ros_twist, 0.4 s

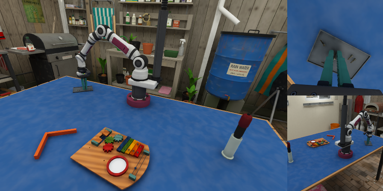R 13 -465 15, 1 -1 -100, 91 -41 1, 8. Camera 786 292 485, -85 -28 -46, -34 94 7

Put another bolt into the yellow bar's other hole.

twist: {linear: {x: 0.000, y: 0.000, z: 0.007}, angular: {x: 0.01, y: 0.00, z: 0.00}}
gripper: {position: 0.000}
